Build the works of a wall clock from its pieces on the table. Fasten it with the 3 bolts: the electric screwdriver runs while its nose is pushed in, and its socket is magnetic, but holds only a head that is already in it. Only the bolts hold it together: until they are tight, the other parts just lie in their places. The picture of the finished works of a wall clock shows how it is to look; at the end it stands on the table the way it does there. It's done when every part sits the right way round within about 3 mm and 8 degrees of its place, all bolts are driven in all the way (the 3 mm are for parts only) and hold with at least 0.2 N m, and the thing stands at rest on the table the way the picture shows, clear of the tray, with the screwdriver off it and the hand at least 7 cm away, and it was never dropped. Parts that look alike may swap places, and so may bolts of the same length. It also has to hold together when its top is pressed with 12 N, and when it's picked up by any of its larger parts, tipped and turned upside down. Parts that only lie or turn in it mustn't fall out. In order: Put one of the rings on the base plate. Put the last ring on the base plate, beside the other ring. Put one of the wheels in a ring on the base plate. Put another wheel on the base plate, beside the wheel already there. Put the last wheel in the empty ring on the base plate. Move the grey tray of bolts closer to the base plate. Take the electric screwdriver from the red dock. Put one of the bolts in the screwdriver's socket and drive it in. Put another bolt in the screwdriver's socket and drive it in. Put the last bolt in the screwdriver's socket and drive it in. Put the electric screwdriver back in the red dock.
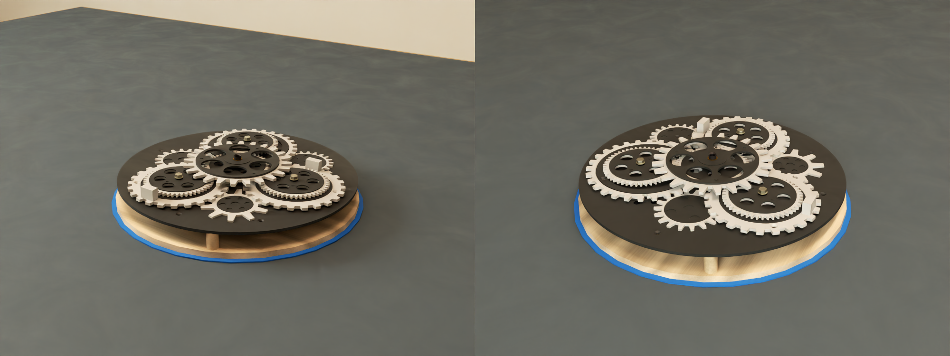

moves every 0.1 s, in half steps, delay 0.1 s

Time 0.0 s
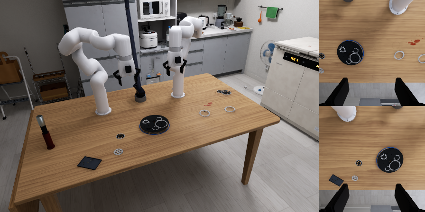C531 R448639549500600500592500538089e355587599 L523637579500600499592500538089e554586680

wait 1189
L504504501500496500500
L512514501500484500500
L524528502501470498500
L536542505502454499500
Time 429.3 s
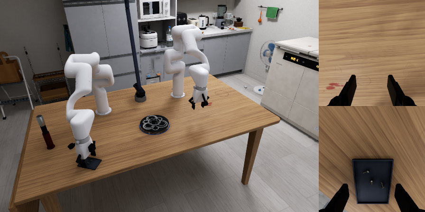C531 R395719462500600500527500596089e390602552 L568699576497599510405500468065e538583654

L610492508497500497500
L610492508495500497500
L612492507494500498500
L608494508496500499500
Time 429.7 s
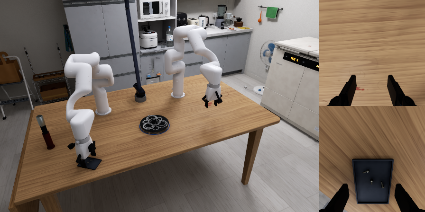C531 R395719462500600500527500596089e390602552 L591697577498600506405501468065e542583651

L610492506496500499500
L608494508494500498500
L610492508495500497500
L607492510495500497500
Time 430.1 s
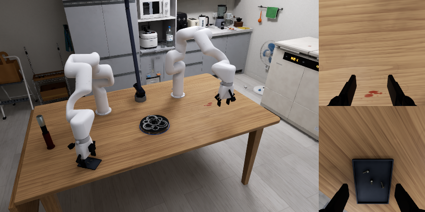C531 R395719462500600500527500596089e390602552 L614696579499600503405500468065e549586646

L595492508
L583496507496500499500
L569496506
L548498504
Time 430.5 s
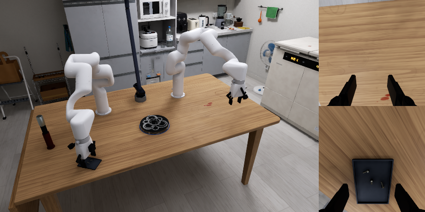C531 R395719462500600500527500596089e390602552 L632695580500600501405500468065e557590641

L534498503499500498500
L518498501
hold
hold
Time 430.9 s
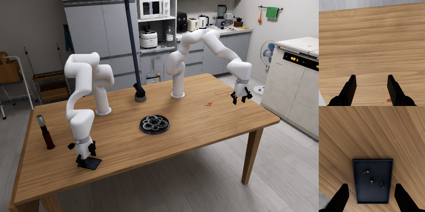C531 R395719462500600500527500596089e390602552 L640694581501600500405501469065e561592639

L500498500
hold
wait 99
R500502500
R500506500
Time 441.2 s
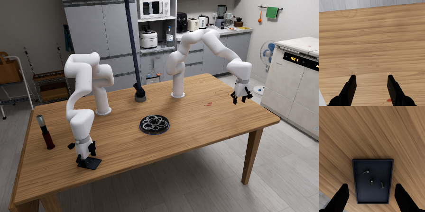C531 R395719462500600500527500596089e390602552 L640694581501600500405501469065e560591639

R501510502
R501512502
R501512502
R501510502502500501500
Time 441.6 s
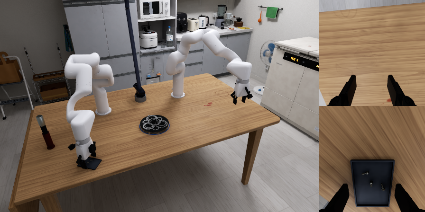C531 R396721462500600500527500596089e390602551 L640694581501600500405501469065e560591639

R500508500
R500506500
R498506499
R500506500
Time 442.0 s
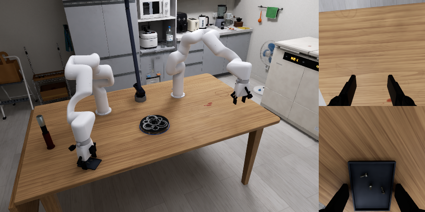C531 R396722463500600500527500596089e390603550 L640694581501600500405501469065e560591639

R500506500
R500506500
R500506500
R499508502
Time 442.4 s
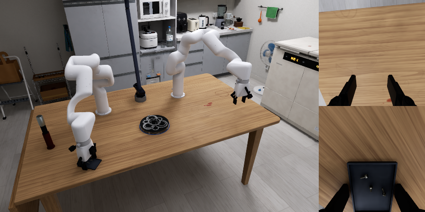C531 R396723462500600500527500596089e390604550 L640694581501600500405501469065e560591639

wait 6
R499506502
hold
hold
hold
hold
hold
R499508502500500500490
R499508502500500500490
R499508502500500500490
R499506502
R501508502500500500490
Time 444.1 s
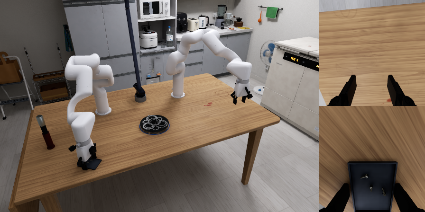C531 R396723462500600500527500596087e391604550 L640694581501600500405501469065e560591639

R499510502500500500490
R499512502500500500490
R499510502
R499508502
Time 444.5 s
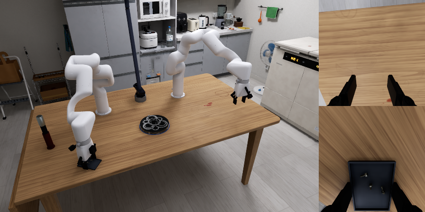C531 R396722462500600500527500596078e391603550 L640694581501600500405501469065e561591639

R499506502
hold
hold
hold
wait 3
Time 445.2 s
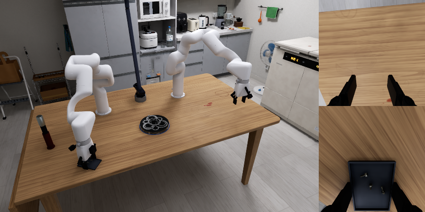C531 R396722462500600500527500596078e391603550 L640694581501600500405501469065e560591639

hold
hold
hold
Re557510503
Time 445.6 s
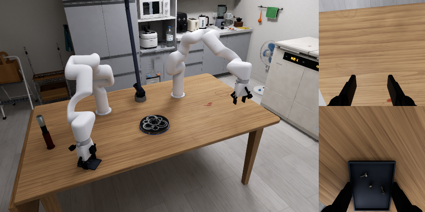C531 R396722462500600500527500596078e391603550 L640694581501600500405501469065e560591639

hold
hold
R498506501
hold
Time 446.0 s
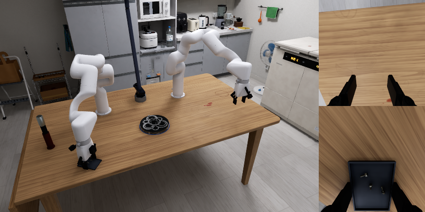C531 R396722462500600500527500596078e398604551 L640694581501600500405501469065e560591639

L500500500
hold
hold
hold
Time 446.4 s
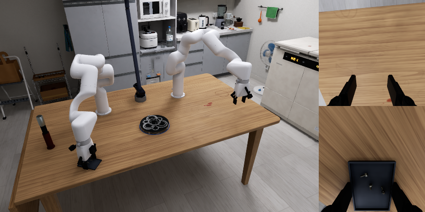C531 R396722462500600500527500596078e398604551 L640694581501600500405501469065e560591639

hold
R500500500
R500484500
R503464503500498500500
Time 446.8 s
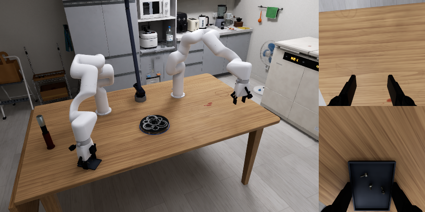C531 R396722463500600500527500596078e398604551 L640694581501600500405501469065e560591639

R513440505
R531424508498496499500
R551442526500492500500
R566470538500490500500
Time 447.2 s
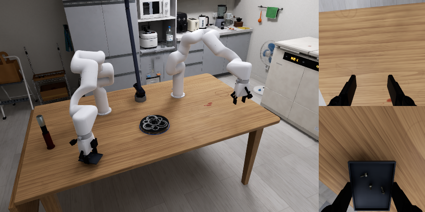C531 R400712465500600500525500597078e397599556 L640694581501600500405501469065e560591639

R576488543500488500490
R576490541498488499500
R572488542500488500500
R574492548500488500500
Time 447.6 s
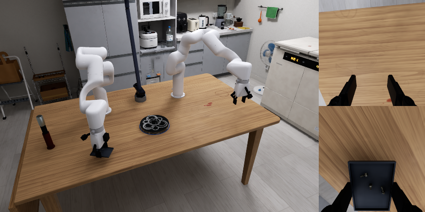C531 R413710473500600500518500598078e400595563 L640694581501600500405501469065e560591639

R578494549500488500500
R576494549500490500500
R573496544500490500500
R572494542500490500500
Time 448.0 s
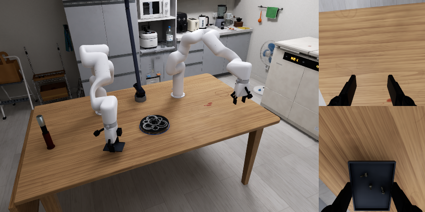C531 R431710485500600500509500600078e402593569 L640694581501600500405501469065e560591639

R573494544500488500500
R574494548500488500500
R575492547500488500500
R578492543500488500500
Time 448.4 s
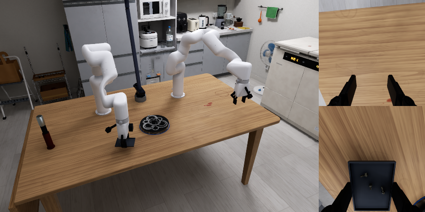C531 R446710494500600500501500600078e405592573 L640694581501600500405501469065e560591639

R576492541500490500500
R573496544501490498500
R573496544501488498500
R574494542500488500500
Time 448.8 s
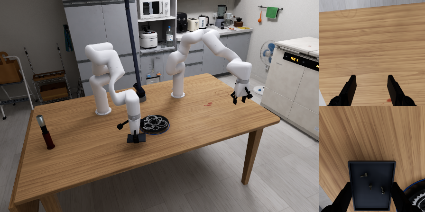C531 R462710504500600500493500600078e408592575 L640694581501600500405501469065e560591639

R576492543500488500500
R577494545500490500500
R575496545500490500500
R575496545500488500500
